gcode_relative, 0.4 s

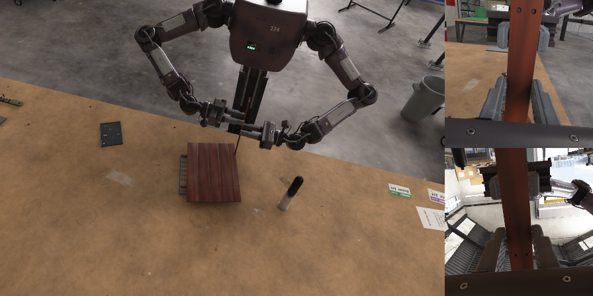R 458 -7 307, 0 100 -2, -100 0 1, 30. L 457 11 254, 1 -100 0, -100 -1 0, 28. Base. Camera 1227 -8 1038, -64 -4 -77, -21 97 12

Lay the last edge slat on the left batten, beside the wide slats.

T1 G91 G1 X0.0 Y0.0 Z0.0 A0.0 B0.2 C0.1 S22.1
T2 G91 G1 X0.3 Y0.2 Z0.3 A-0.1 B0.1 C0.1 S48.9
